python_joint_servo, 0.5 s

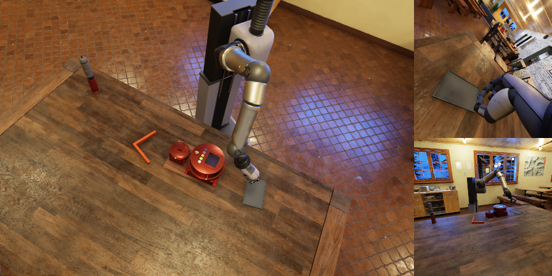R joints 126 10 -27 99 97 -42 -129, 520 -300 112, 4 2 -100, 92 39 4, 0, tips 15 33 90, 16 44 92, 6 37 56, -9 35 50. Torso joints 764. Base. Camera 736 -787 1168, -39 35 -85, 54 84 10
arm.servo_j([2.204, 0.174, -0.478, 1.720, 1.694, -0.732, -2.250])
arm.gripper.move(0.000)
arm.move_thumb(0.015, 0.033, 0.090)
arm.move_index(0.016, 0.044, 0.092)
arm.move_middle(0.006, 0.037, 0.056)
arm.move_ring(-0.009, 0.035, 0.050)
torso.move(0.764)
base.move(0.000, 0.000, 0.000)

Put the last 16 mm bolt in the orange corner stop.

arm.servo_j([2.405, 0.262, -0.744, 1.875, 1.628, -0.779, -2.191])
arm.move_thumb(0.015, 0.037, 0.089)
arm.move_index(0.016, 0.042, 0.091)
arm.move_middle(0.006, 0.038, 0.056)
torso.move(0.766)
